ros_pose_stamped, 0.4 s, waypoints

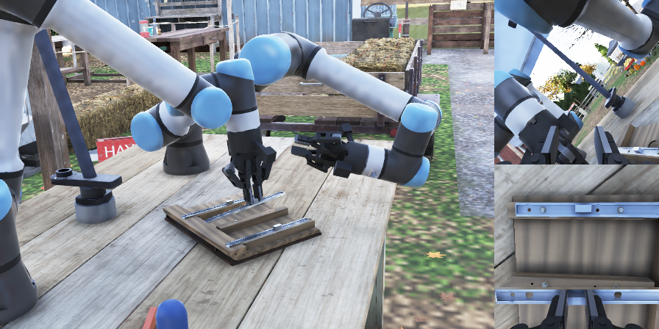R 423 7 97, 10 1 -100, -60 -80 -7, 17. L 511 133 172, -94 -24 25, -35 51 -79, 36. Camera 804 -1100 524, -32 90 -30, 95 32 -5
right_pose: {position: {x: 0.4228, y: 0.0074, z: 0.0965}, orientation: {x: -0.948, y: 0.315, z: -0.044, w: 0.022}}
right_gripper: {position: 0.0169}
left_pose: {position: {x: 0.5113, y: 0.1326, z: 0.1723}, orientation: {x: -0.211, y: -0.573, z: 0.451, w: 0.651}}
left_gripper: {position: 0.0358}

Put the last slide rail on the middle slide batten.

right_pose: {position: {x: 0.4231, y: 0.0029, z: 0.0854}, orientation: {x: -0.947, y: 0.322, z: 0.001, w: 0.001}}
right_gripper: {position: 0.0000}
left_pose: {position: {x: 0.5115, y: 0.1329, z: 0.1723}, orientation: {x: -0.211, y: -0.573, z: 0.451, w: 0.651}}
